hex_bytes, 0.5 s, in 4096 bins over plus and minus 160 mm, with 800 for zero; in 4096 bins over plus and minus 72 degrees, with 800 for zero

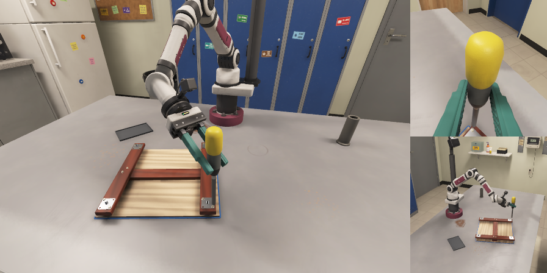R 16 256 307, 54 49 -68, -78 0 -62, 29. Camera 434, -1 52 85, 100 2 0

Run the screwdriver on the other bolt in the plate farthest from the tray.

7AC7F7801800800800FFF
